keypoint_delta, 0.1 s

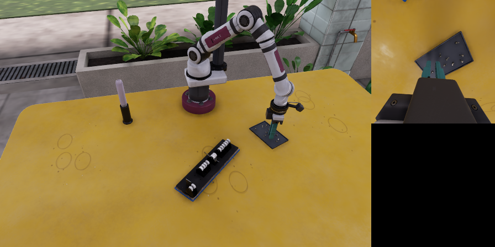R 350 826 815, 0 100 1, 13 -1 99, 11. Camera 860, -2 68 73, 100 2 0

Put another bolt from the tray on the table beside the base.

R494499506500500500500500500
